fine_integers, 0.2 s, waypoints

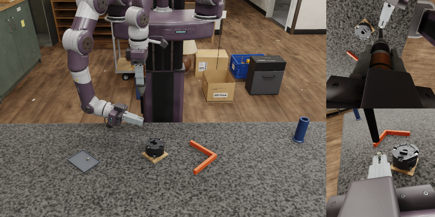R 342 -106 108, 26 94 -22, 96 -27 0, 3. L 346 -93 306, 0 1 -100, -99 11 0, 37. Base. Camera 1277 -32 748, -85 2 -53, 2 100 0
34156,-10555,10819,-15901,-12081,-12712,268,34645,-9294,30597,-20893,23422,117,3706,0,0,0

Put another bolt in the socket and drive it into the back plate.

34161,-10547,10850,-15898,-12082,-12714,13,34577,-9479,29234,-20893,23423,113,2712,-4,-23,-3
